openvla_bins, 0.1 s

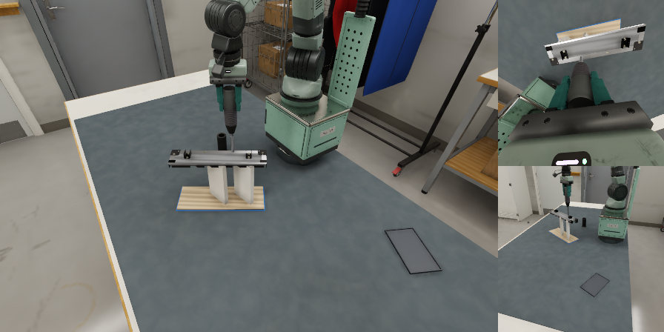R -54 -173 771, 0 76 65, -100 1 0, 37. Camera 1482, 0 -76 -65

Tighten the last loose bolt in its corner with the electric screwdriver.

132 124 122 128 128 128 74
